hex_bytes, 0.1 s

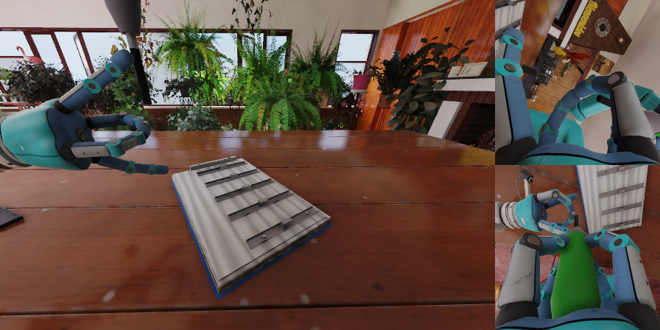R -131 -106 232, 1 100 0, 90 0 -44, 26, tips 0 -20 122, 20 0 122, 0 19 122, -21 0 122. L -138 52 232, 92 -2 39, -39 -25 89, 0, tips 0 5 111, 75 0 122, 0 -5 111, -84 0 118. Base. Head -24 25. Camera 218, 0 42 91, 100 0 0

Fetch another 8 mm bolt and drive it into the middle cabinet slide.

7FB8038057FB7FC8BFE888008008008008008008008008008008008007DE8077FD800800800FEE800800800800800800800800800800800800800800800800800
